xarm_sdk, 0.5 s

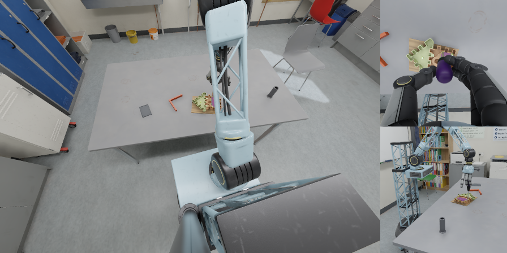R 680 -197 203, -1 -1 -100, -17 -99 1, 26, tips 0 -25 175, 30 10 177, 0 24 177, -30 95 176. Base. Camera 3 186 877, 47 -13 -88, -26 -96 0
arm.set_servo_cartesian([679.7, -196.5, 203.0, 179.4, 0.6, -9.7])
arm.set_gripper_position(148)
arm.move_thumb(0.0, -25.3, 175.1)
arm.move_index(30.3, 9.8, 177.4)
arm.move_middle(0.0, 24.5, 176.7)
arm.move_ring(-30.3, 94.7, 176.0)
base.move(0.0, 0.0, 0.0)

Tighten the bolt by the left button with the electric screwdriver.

arm.set_servo_cartesian([679.0, -196.2, 198.6, 179.3, 0.9, -9.8])
arm.set_gripper_position(66)
arm.move_thumb(0.0, -1.8, 165.4)
arm.move_index(30.3, -3.6, 171.6)
arm.move_middle(0.0, 2.6, 168.2)
arm.move_ring(-30.3, 94.5, 176.1)
